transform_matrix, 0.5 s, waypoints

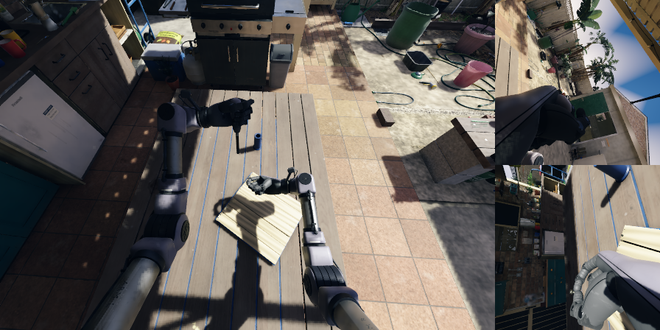R 505 0 934, -39 90 20, 66 43 -62, 0, tips 16 41 108, 21 52 109, 5 44 66, -12 42 59, -28 39 53. L 600 -15 1243, -55 -78 30, -77 61 20, 0, tips 35 -63 103, 21 -37 69, 5 -36 69, -11 -32 63, -26 -32 57. Base. Head 0 60. Camera 227 0 1595, 50 0 -87, 0 -100 0
right matrix: 0.639 0.664 -0.389 0.505 0.105 0.425 0.899 0.000 0.762 -0.615 0.202 0.934; gripper: 0.000; thumb: 0.016 0.041 0.108; index: 0.021 0.052 0.109; middle: 0.005 0.044 0.066; ring: -0.012 0.042 0.059; little: -0.028 0.039 0.053
left matrix: 0.341 -0.766 -0.545 0.600 0.125 0.611 -0.781 -0.015 0.932 0.198 0.304 1.243; gripper: 0.000; thumb: 0.035 -0.063 0.103; index: 0.021 -0.037 0.069; middle: 0.005 -0.036 0.069; ring: -0.011 -0.032 0.063; little: -0.026 -0.032 0.057
base: 0.000 0.000 0.000
head: -0.002 1.048

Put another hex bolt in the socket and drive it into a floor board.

right matrix: 0.664 0.668 -0.336 0.519 0.091 0.374 0.923 0.010 0.742 -0.643 0.187 0.942; thumb: 0.017 0.043 0.107; index: 0.021 0.048 0.106
left matrix: 0.337 -0.782 -0.524 0.597 0.126 0.589 -0.798 -0.019 0.933 0.203 0.297 1.222; thumb: 0.034 -0.065 0.102; index: 0.019 -0.045 0.056; middle: 0.008 -0.043 0.058; ring: -0.010 -0.044 0.055; little: -0.025 -0.041 0.048
